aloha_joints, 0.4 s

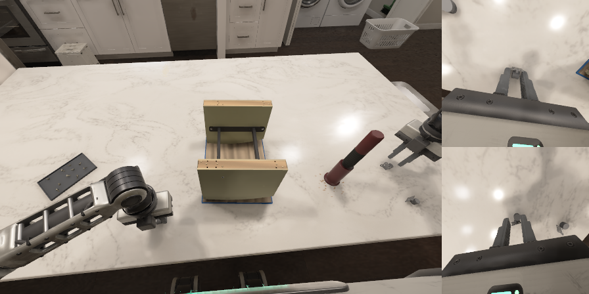R joints 82 67 -121 53 -67 57 44, 403 -593 806, 0 0 -100, -90 -43 0, 22. L joints 18 42 -56 123 38 -95 -109, 273 156 776, -1 -1 -100, 14 -99 1, 22. Torso joints 439. Base. Head -4 53. Camera 114 -5 1304, 60 -4 -80, -7 -100 0
[0.308, 0.725, -0.984, 2.155, 0.656, -1.663, -1.907, 0.20, 1.425, 1.177, -2.120, 0.929, -1.163, 0.999, 0.774, 0.20, 0.439, 0.000, 0.000, 0.000, -0.069, 0.923]

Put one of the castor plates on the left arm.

[0.307, 0.725, -0.984, 2.155, 0.655, -1.661, -1.907, 0.00, 1.425, 1.177, -2.120, 0.929, -1.163, 0.999, 0.774, 0.20, 0.439, 0.000, 0.000, 0.000, -0.069, 0.922]
